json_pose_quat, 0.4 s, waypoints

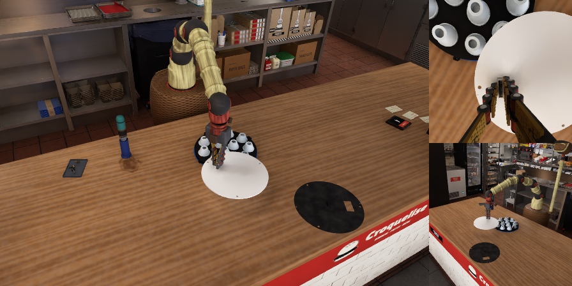R 782 -150 101, 1 1 -100, 83 56 1, 11. Base. Camera 1680 -651 988, -70 38 -61, 45 89 3
{"arm": {"position": [0.782, -0.150, 0.101], "rotation": [0.001, 0.467, 0.884, 0.005], "gripper": 0.011}, "base": [0.000, 0.000, 0.000]}

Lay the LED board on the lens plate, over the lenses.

{"arm": {"position": [0.754, -0.127, 0.112], "rotation": [0.003, 0.200, 0.980, 0.009], "gripper": 0.000}}
